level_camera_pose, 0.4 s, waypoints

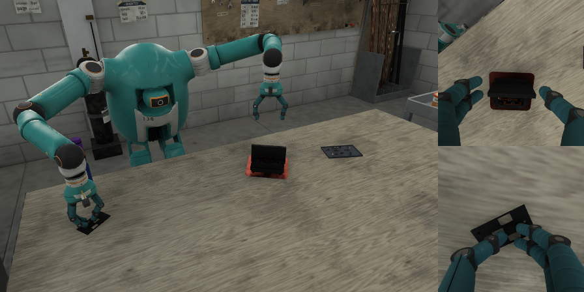R -434 642 733, -3 100 3, -79 0 -61, 10, tips 0 -14 145, 12 15 147, -12 11 146. L 194 482 1153, 0 100 0, 98 0 -21, 84, tips 0 51 145, 12 -50 147, -12 -50 147. Base. Camera 664, -1 47 88, 100 3 0
R391660433497600503421500439010t500500500i500500500m500500500 L548620538500600500598500479084t500500500i500500500m500500500 B500500500

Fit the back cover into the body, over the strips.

R392659433498600503421500439000t500503499i500494498m500499499
